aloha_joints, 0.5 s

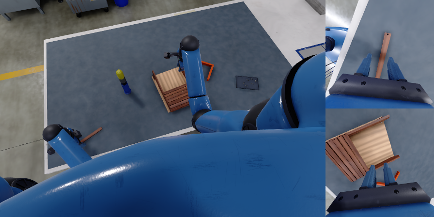R joints 5 14 101 0 -100 90, 562 -261 185, 25 -2 -97, 96 -9 25, 24. L joints 33 -6 99 0 -92 -101, 346 387 33, 1 0 -100, 93 37 1, 46. Torso joints 740. Base. Camera 84 -16 880, 35 -10 -93, -28 -96 0
[0.570, -0.110, 1.726, 0.000, -1.613, -1.760, 0.49, 0.095, 0.245, 1.763, 0.003, -1.747, 1.565, 0.26, 0.740, 0.000, 0.000, 0.000]

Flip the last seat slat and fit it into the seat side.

[0.565, -0.091, 1.721, 0.000, -1.630, -1.755, 0.49, 0.095, 0.245, 1.762, 0.003, -1.747, 1.565, 0.26, 0.740, 0.000, 0.000, 0.000]
